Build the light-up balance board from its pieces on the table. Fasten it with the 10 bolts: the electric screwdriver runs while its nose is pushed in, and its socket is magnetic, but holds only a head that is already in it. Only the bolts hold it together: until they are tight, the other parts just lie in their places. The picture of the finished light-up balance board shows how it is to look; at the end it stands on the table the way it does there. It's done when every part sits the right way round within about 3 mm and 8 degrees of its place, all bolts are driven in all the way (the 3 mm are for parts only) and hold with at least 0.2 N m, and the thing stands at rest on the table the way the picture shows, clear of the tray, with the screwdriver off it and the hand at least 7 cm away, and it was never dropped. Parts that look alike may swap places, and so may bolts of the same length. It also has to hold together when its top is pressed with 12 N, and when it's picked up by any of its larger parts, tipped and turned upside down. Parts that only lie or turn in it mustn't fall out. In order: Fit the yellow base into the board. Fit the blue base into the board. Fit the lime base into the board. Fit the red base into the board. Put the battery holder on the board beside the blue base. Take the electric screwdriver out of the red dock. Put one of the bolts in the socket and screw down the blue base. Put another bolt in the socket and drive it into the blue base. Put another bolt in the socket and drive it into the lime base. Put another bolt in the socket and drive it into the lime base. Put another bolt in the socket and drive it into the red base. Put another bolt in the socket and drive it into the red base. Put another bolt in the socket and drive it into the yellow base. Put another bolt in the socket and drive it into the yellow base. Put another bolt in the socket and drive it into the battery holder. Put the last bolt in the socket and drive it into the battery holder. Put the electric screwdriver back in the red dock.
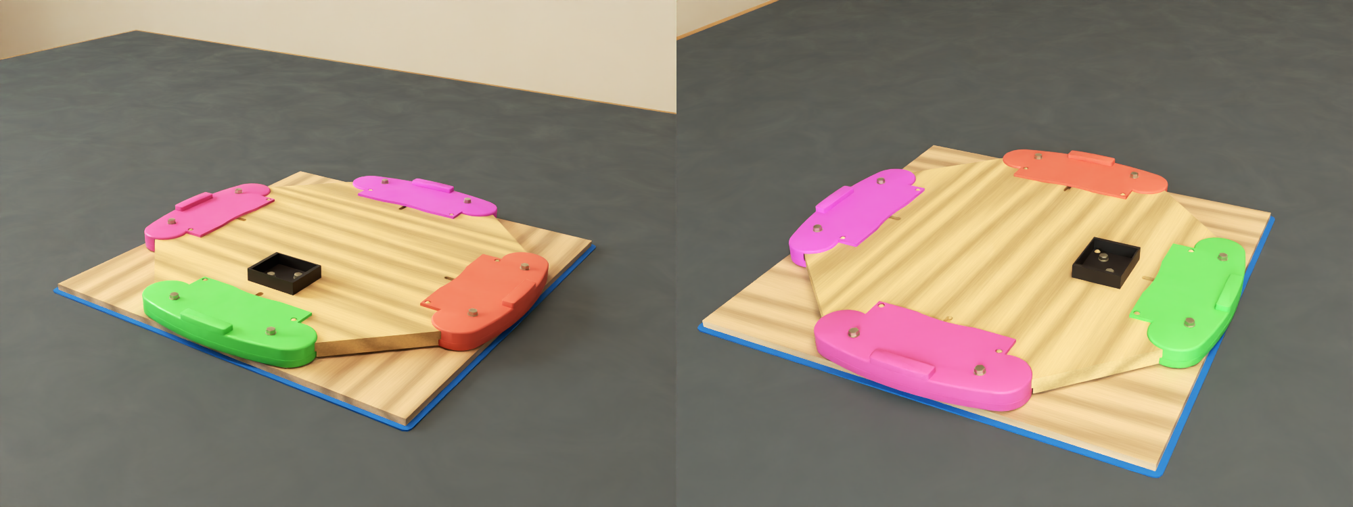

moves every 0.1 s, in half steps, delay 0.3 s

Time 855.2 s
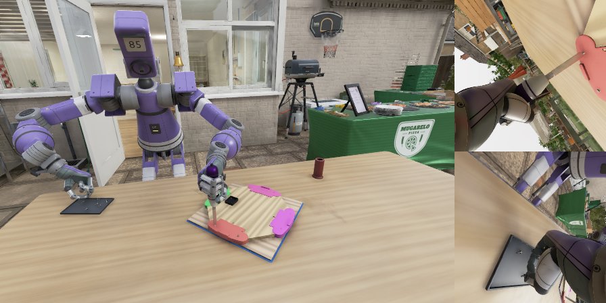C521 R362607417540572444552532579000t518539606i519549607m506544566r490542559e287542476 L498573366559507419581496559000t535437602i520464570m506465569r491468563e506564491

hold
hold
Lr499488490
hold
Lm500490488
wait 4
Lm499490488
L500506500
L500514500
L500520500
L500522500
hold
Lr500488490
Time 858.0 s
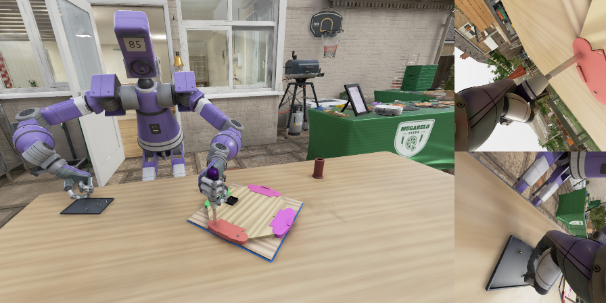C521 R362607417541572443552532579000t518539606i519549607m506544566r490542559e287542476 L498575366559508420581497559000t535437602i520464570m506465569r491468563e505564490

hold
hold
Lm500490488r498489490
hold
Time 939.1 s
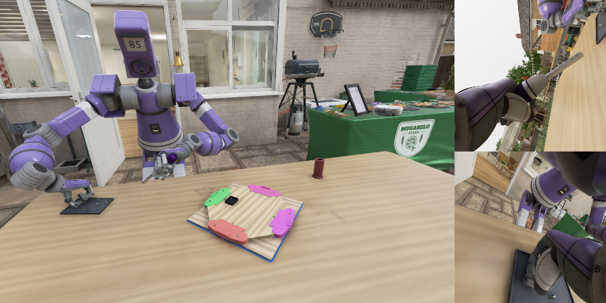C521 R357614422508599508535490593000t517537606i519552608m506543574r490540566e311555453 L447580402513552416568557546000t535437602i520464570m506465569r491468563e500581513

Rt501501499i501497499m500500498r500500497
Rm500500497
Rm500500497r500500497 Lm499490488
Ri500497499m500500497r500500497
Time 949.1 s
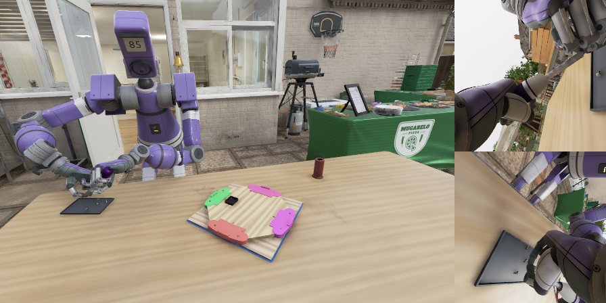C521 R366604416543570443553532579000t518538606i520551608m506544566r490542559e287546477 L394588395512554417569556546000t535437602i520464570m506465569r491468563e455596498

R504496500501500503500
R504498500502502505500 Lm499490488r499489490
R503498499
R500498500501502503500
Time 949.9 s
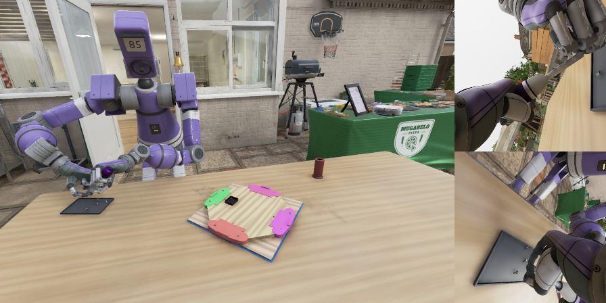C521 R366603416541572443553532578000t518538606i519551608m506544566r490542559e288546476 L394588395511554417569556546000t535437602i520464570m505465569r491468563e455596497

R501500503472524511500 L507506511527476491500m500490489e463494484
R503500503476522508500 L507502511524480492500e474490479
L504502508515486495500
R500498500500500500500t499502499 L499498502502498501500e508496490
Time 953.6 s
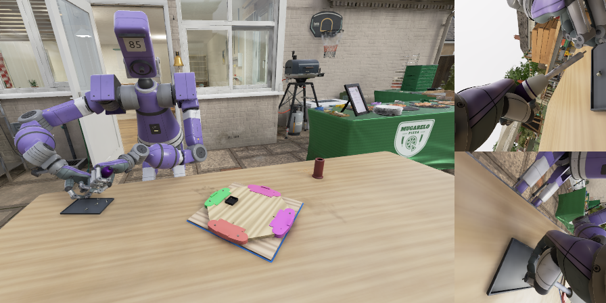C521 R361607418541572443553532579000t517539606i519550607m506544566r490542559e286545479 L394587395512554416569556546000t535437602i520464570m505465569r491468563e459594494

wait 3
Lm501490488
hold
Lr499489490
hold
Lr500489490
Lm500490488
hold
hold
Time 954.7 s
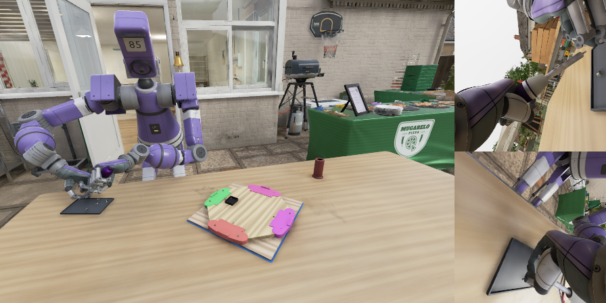C521 R361607418541572443553532579000t517539606i519550607m506544566r490542559e286545479 L394587395512554416569556546000t535437602i520464570m506465569r491468563e459594494

hold
Lr499488491
hold
Lm499490488
Li501493487
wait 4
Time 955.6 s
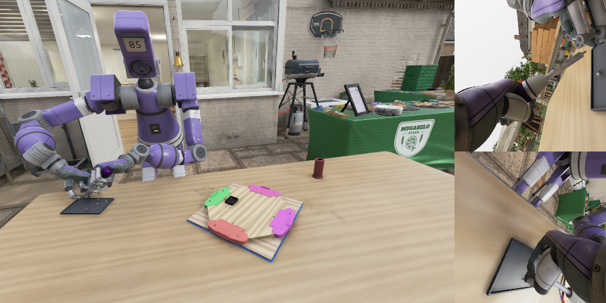C521 R361607418541572443553532579000t517539606i519550607m506544566r490542559e286545479 L394587395512554416569556546000t535437602i520464570m505465569r491468563e459594494

hold
Lm500490488
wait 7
L502496501
L507492498e512494492
L518486496
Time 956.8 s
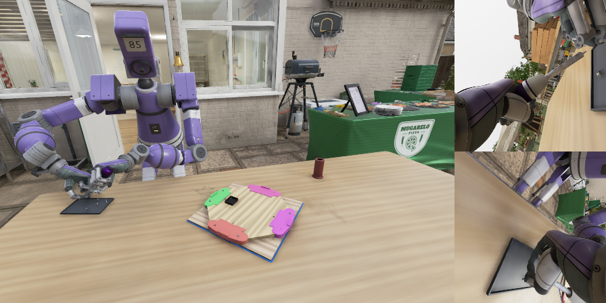C521 R361607418541572443553532579000t517539606i519550607m506544566r490542559e286545479 L394587395512554416569556546000t535437602i520464570m505465569r491468563e459594494

L533478493501498498500
L552474487501496496500
L573476482503494493500r499489490
L589480480502490488500m501490488
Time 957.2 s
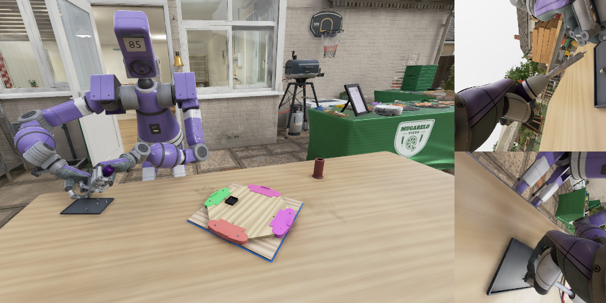C521 R361607418541572443553532579000t517539606i519550607m506544566r490542559e286545479 L397585394512553416569556546000t535437602i520464570m505465569r491468563e462593493

L599482480502488484500e567472491
L606482480503486482500
L607482478503486482500
R500500500 L599486480502488484500
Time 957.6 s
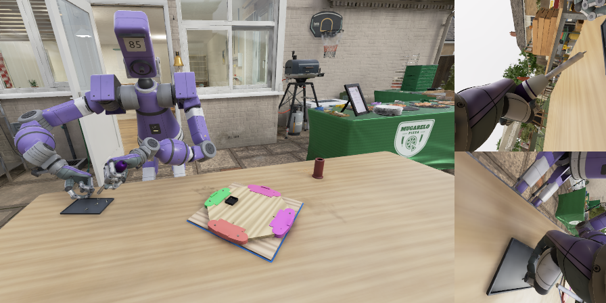C521 R361607418541572443553532579000t517539606i519550607m506544566r490542559e286545479 L415581391522553418570550551000t535437602i520464570m506465569r491468563e474589491

L598486479502488484500
L595488480502488484500m500490488e553468501
L602486478502486484500
L604486479502486484500
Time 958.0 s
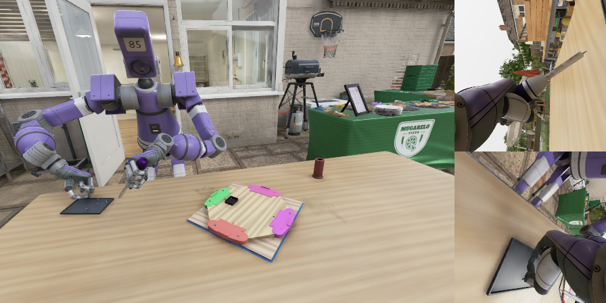C521 R361607418541572443553532579000t517539606i519550607m506544566r490542559e286545479 L437578387536549421571540557000t535437602i520464570m506465569r491468563e486583491

L608488479502486484500
L604490479502488484500m499490489
L604488479502488484500r499488491e542464507
L604486479500486483500
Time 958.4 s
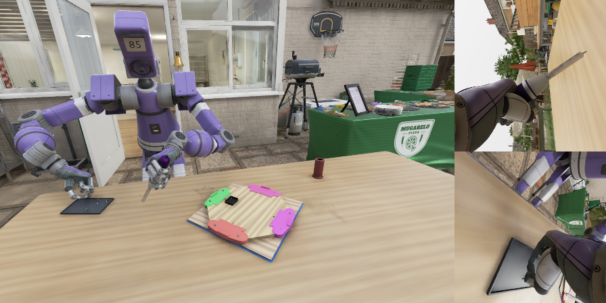C521 R361607418541572443553532579000t517539606i519550607m506544566r490542559e286545479 L456575383547545424570532563000t535437602i520464570m506465569r491468563e494577492

L607486478501486481500
L603486477503488482500
L603486477502488484500
L602486478502486484500e522470500
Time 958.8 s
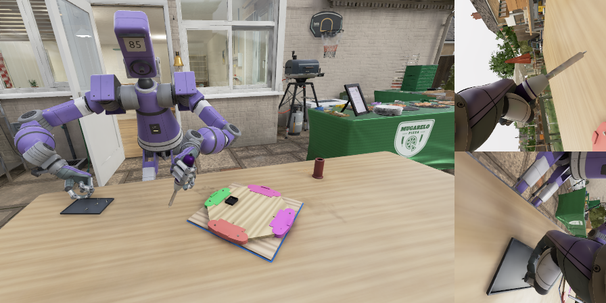C521 R361607418541572443553532579000t517539606i519550607m506544566r490542559e286545479 L481573378561537430567522571000t535437602i520464570m505465569r491468563e503569493

L603488483502486484500
L603488481502486484500
L606490480502488484500m500490488
L605490477500488483500
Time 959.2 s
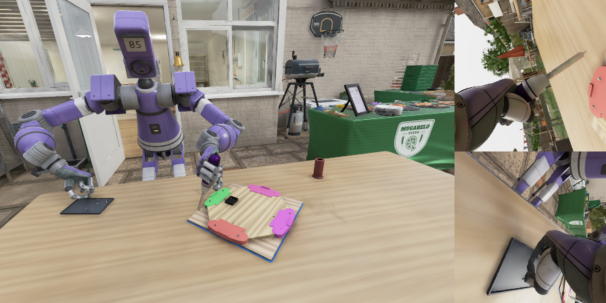C521 R361607418541572443553532579000t517539606i519550607m506544566r490542559e286545479 L503570374572530437563513577000t535437602i520464570m505465569r491468563e508563493

L607486478500488483500
L602484478502488484500
L601484480502488484500
L592490483501488485500
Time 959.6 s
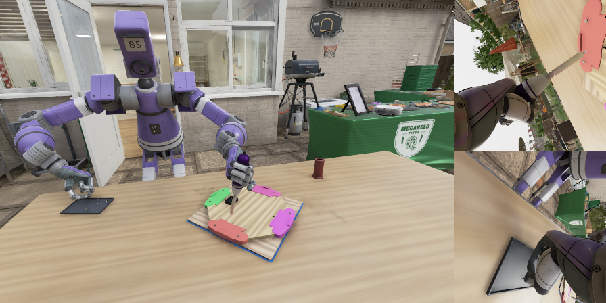C521 R361607418541572443553532579000t517539606i519550607m506544566r490542559e286545479 L526567370580520444556505582000t535437602i520464570m505465569r491468563e509559491

L583496484500490487500i502492488
L570502486500492487500
L541516492501494492500
L517524496
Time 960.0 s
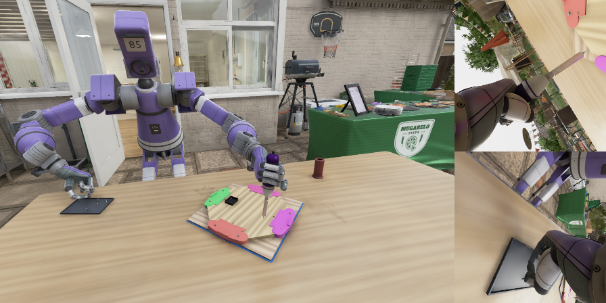C521 R361607418541572443553532579000t517539606i519550607m506544566r490542559e286545479 L546565367587511451549498587000t535437602i520464570m505465569r491468563e507555485

L505520498
L503512499
Lm501490488
L500504500
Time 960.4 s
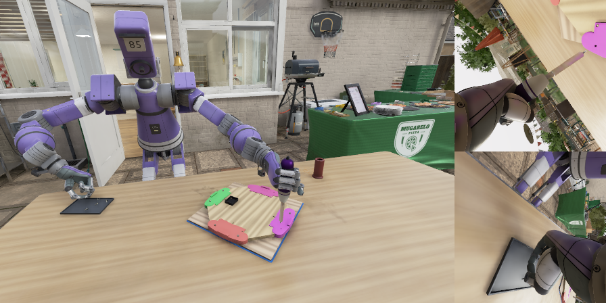C521 R361607418541572443553532579000t517539606i519550607m506544566r490542559e286545479 L553568366588507453547496588000t535437602i520464570m505465569r491468563e503556481

hold
Li501492487m500490488
L498500499
hold
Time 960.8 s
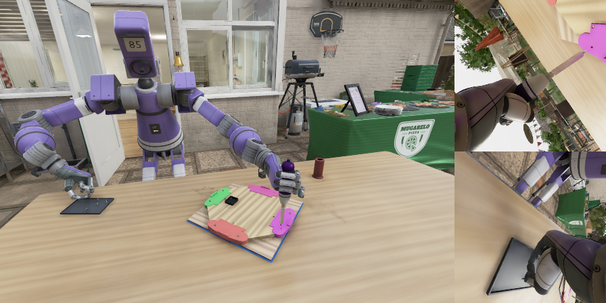C521 R361607418541572443553532579000t517539606i519550607m506544566r490542559e286545479 L553569366588507453547496588000t535437602i520464570m506465569r491468563e503557481

hold
hold
Lr498489490
hold
Lm499490488
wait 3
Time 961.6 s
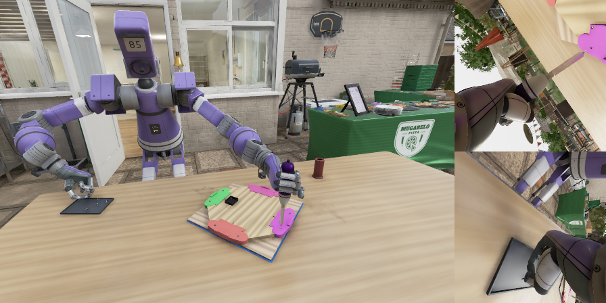C521 R361607418541572443553532579000t517539606i519550607m506544566r490542559e286545479 L553570365588507453547496588000t535437602i520464570m505465569r490468563e502557481

hold
Lm500490488r499489491
hold
hold
hold
Lr500488491
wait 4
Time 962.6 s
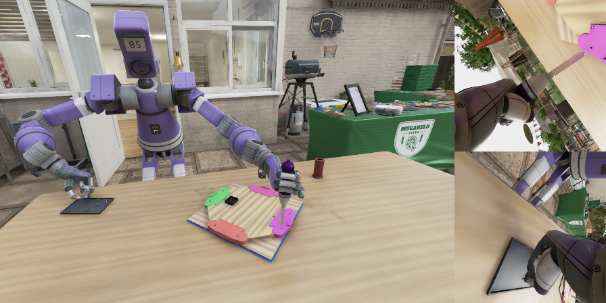C521 R361607418541572443553532579000t517539606i519550607m506544566r490542559e286545479 L553569365588507453547496588000t535437602i520464570m505465569r491468563e502557481

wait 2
Lm501490488
hold
Lr499489490
Lm500490488
L500504500
L500508500
L500510500r498489491
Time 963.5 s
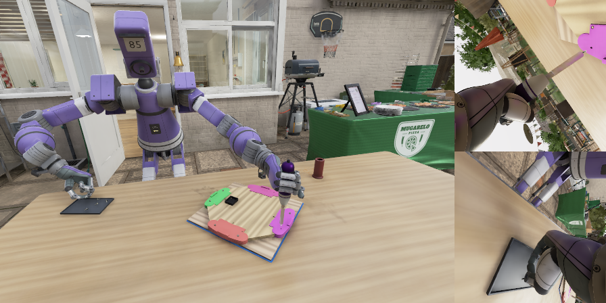C521 R361607418541572443553532579000t517539606i519550607m506544566r490542559e286545479 L553570365588507453547496588000t535437602i520464570m506465569r491468563e502557481

L500508500
L501508498
L501506498i501492487
L500504500
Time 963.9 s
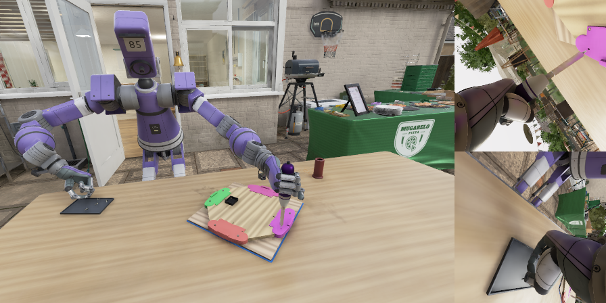C521 R361607418541572443553532579000t517539606i519550607m506544566r490542559e286545479 L553571365588507453547496588000t535437602i520464570m506465569r491468563e501558480

L500504500m499490488
hold
L498504499
Lr500489491
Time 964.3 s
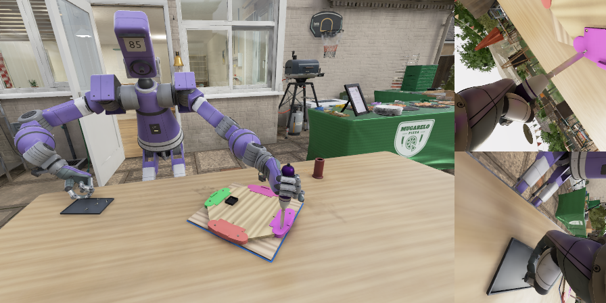C521 R361607418541572443553532579000t517539606i519550607m506544566r490542559e286545479 L553572365588507453547496588000t535437602i520464570m506465569r490468563e501559480

hold
Lm500490488
hold
hold
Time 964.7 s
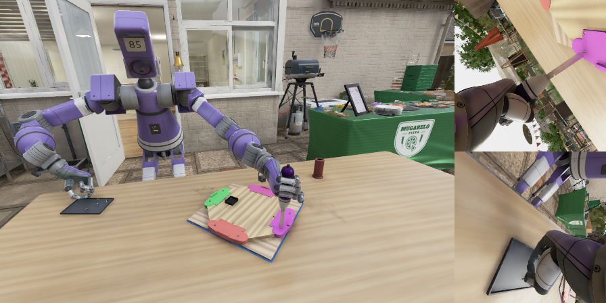C521 R361607418541572443553532579000t517539606i519550607m506544566r490542559e286545479 L553573365588508453547496588000t535437602i520464570m505465569r490468563e500559480

L500500500
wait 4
Lm501490488
hold
hold
hold
L500498500499500502500m500490488
hold
Lr499489491
hold
hold
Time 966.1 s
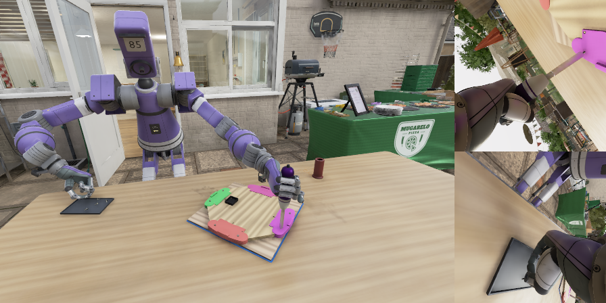C521 R361607418541572443553532579000t517539606i519550607m506544566r490542559e286545479 L553573365588507453547497588000t535437602i520464570m506465569r491468563e500559480

L500504500
L500512500
L500518500m499490488
L498520499i501492488
L498518499
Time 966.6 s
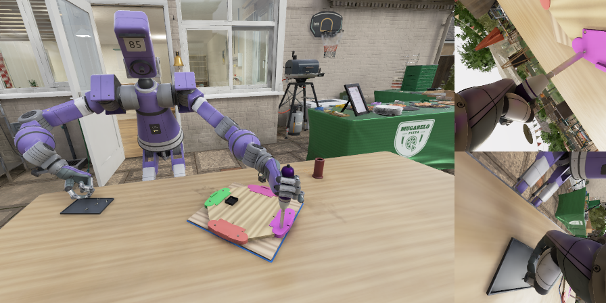C521 R361607418541572443553532579000t517539606i519550607m506544566r490542559e286545479 L553573365588507453547497588000t535437602i520464570m506465569r491468563e500559479

Lr499489490
L499514502
hold
Lm501490488
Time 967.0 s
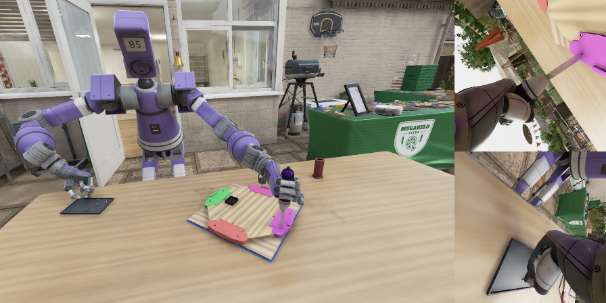C521 R361607418541572443553532579000t517539606i519550607m506544566r490542559e286545479 L553575365588508453547497588000t535437602i519464570m505465569r491468563e499559478

hold
hold
hold
L497508501
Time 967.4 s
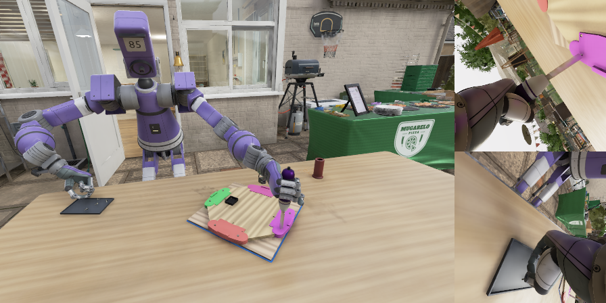C521 R361607418541572443553532579000t517539606i519550607m506544566r490542559e286545479 L553575365588509453547497588000t535437602i519464570m505465569r491468563e499559478

hold
hold
L496506500
Li502492488
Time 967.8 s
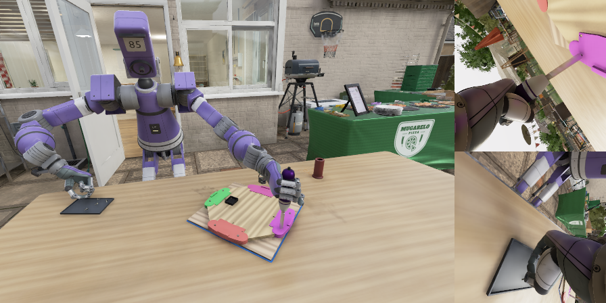C521 R361607418541572443553532579000t517539606i519550607m506544566r490542559e286545479 L553575365588509453547497588000t535437602i520464570m506465569r491468563e499559478

L497506501
hold
hold
hold
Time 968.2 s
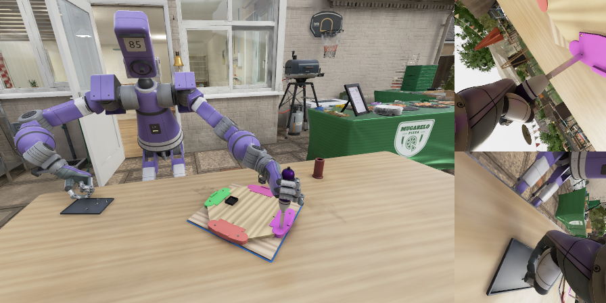C521 R361607418541572443553532579000t517539606i519550607m506544566r490542559e286545479 L553575365588509453547497588000t535437602i520464570m506465569r491468563e499559479

Lr499488491
hold
hold
hold
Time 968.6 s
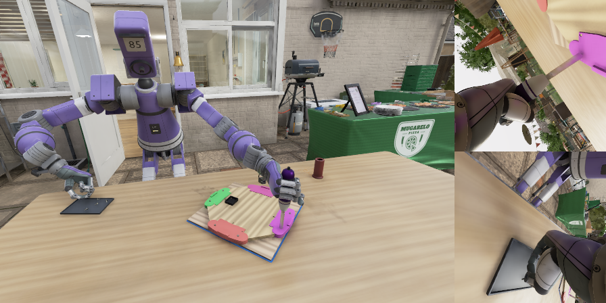C521 R361607418541572443553532579000t517539606i519550607m506544566r490542559e286545479 L553575365588509453547497588000t535437602i520464570m506465569r491468563e499559479

L497508501
hold
hold
hold
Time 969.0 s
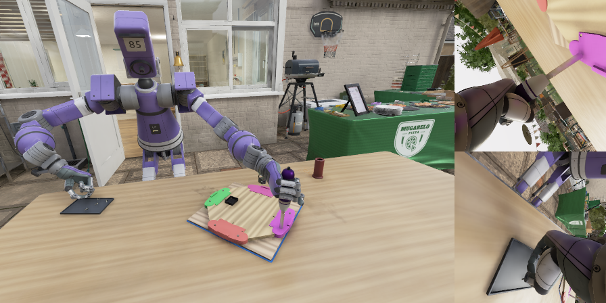C521 R361607418541572443553532579000t517539606i519550607m506544566r490542559e286545479 L553575365588508453547497588000t535437602i520464570m506465569r491468563e499559479

hold
L497508501
hold
hold
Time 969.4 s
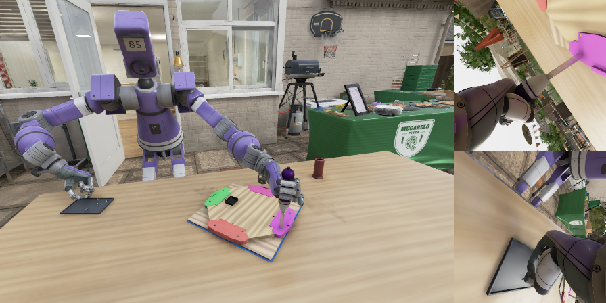C521 R361607418541572443553532579000t517539606i519550607m506544566r490542559e286545479 L553575365588508453547497588000t535437602i520464570m506465569r491468563e499559479

hold
L498508499m500490489
hold
L497508501
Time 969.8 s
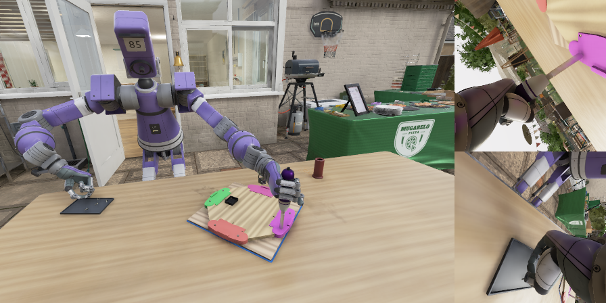C521 R361607418541572443553532579000t517539606i519550607m506544566r490542559e286545479 L553575365588508453547497588000t535437602i520464570m506465569r491468563e499560479

Lr500489490
hold
Li501492488
hold
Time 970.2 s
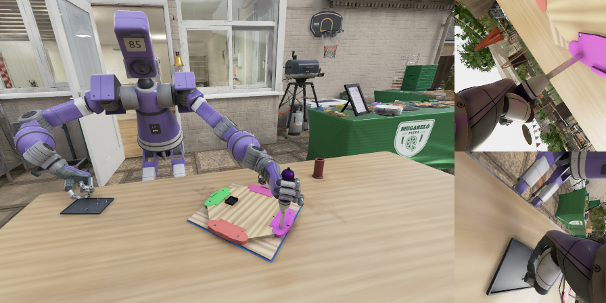C521 R361607418541572443553532579000t517539606i519550607m506544566r490542559e286545479 L553575365588508453547497588000t535437602i520464570m505465569r491468563e499560479

hold
hold
Lr499489491
hold
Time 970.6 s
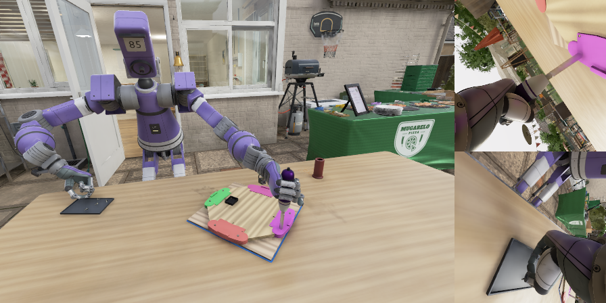C521 R361607418541572443553532579000t517539606i519550607m506544566r490542559e286545479 L553575365588508453547496588000t535437602i520464569m506465569r491468563e499560479

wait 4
L498508499
Lm500489490
L497508501
hold
hold
hold
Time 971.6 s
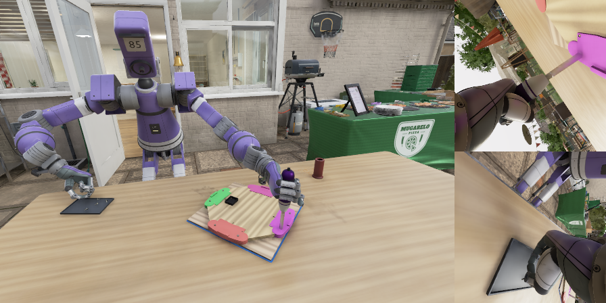C521 R361607418541572443553532579000t517539606i519550607m506544566r490542559e286545479 L553575365588509453547496588000t535437602i520464569m505465569r491468563e499559479

hold
hold
hold
Lm500490489
hold
hold
hold
hold
hold
hold
Lr499489490
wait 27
Li501492488
hold
hold
hold
hold
hold
hold
hold
hold
hold
hold
hold
hold
hold
hold
Li502492488
hold
Lr500489489
hold
hold
Lm500490489r499489490
hold
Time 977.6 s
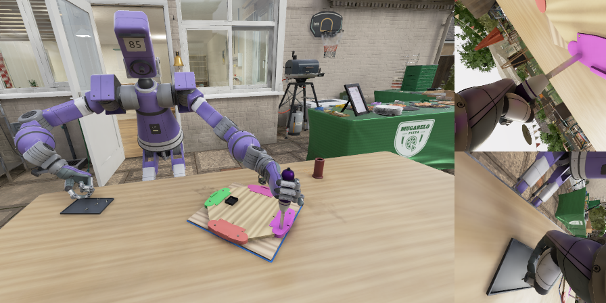C521 R361607418541572443553532579000t517539606i519550607m506544566r490542559e286545479 L553575365588509453547497588000t535437602i520464569m505465569r491468563e499560479

hold
Li501492488
hold
hold
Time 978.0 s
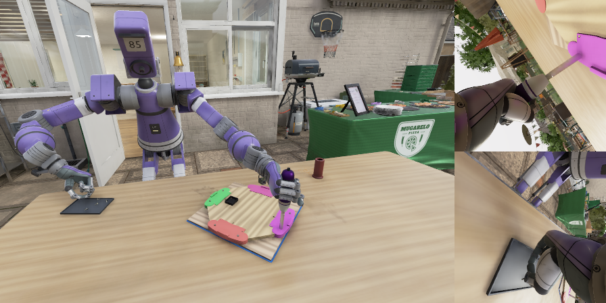C521 R361607418541572443553532579000t517539606i519550607m506544566r490542559e286545479 L553575365588509453547497588000t535436602i520464569m505465569r491468563e499559479

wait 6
L497506501
L497504501
L498498499
L498492499
L498484499
L496474500
R500500500501498503500t500501499i500500499m500500501r500499501 L493460502497500501500
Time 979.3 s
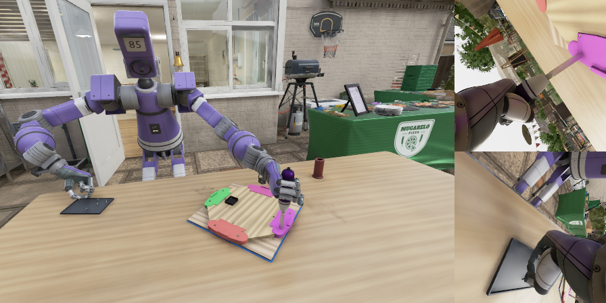C521 R361607418541572443553532579000t517539606i519550607m506544566r490542559e286545479 L553575365588509453547496588000t535436602i520464569m505465569r491468563e500559479

R502500501502496505500t500496500i499506501m500500502r500499504 L487458506499502504500r499489491
R513500499510488512500t500492501i498512501m500498505r500498506e521512467 L470466512499506508500
R525498496522478521500t500491502i498512501m500498505r500499506 L445482520499510515500
R539496493534466534500m500499504 L422502531501512520500
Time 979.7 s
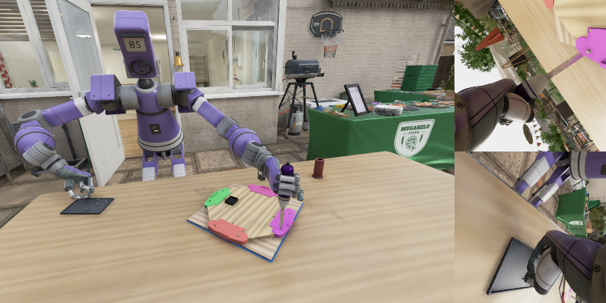C521 R361607418541572444552532579000t517539606i519551607m506544567r490542559e287545478 L552569365588508453547497588000t535436602i520464569m506465569r491468563e503557481

R548496492541456543500t500498500 L408510536500516523500
R555494491544450547500m500501502 L399512541498518527500
R553496494544452547500t500500499e640504388 L402514540498518527500
R546500496538460542500m500501502e631484408 L402512540501518526500e518506539
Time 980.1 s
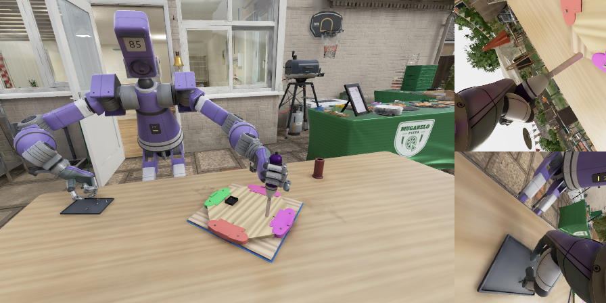C521 R366608418537584460536527590007t517531607i518563608m506542572r490540566e295550468 L542566369584514448553502585000t535436602i520464569m506465569r491468563e508557488

R537506497530468535500e613474431 L407510538502516524500
R522512498518480522500e577478459 L408508536499516525500m500489490
R511514500508490512500 L403514536499518525500
R502510501e512492492 L400514539499518525500
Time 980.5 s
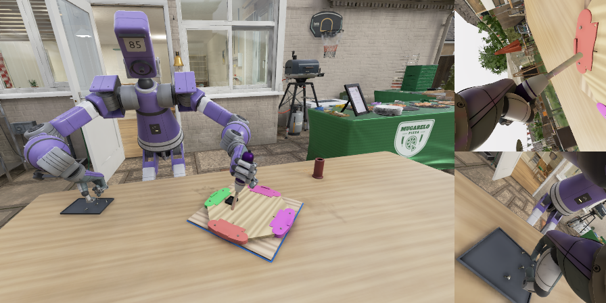C521 R376608418512599500496500600008t517531606i518564608m506543574r490540566e327551442 L518570377571529436563514577000t535436602i520464569m506465569r491468563e513560500

L401512537499518525500
L403512536498518527500
L408508534499516525500
L408512536500516523500e489520513
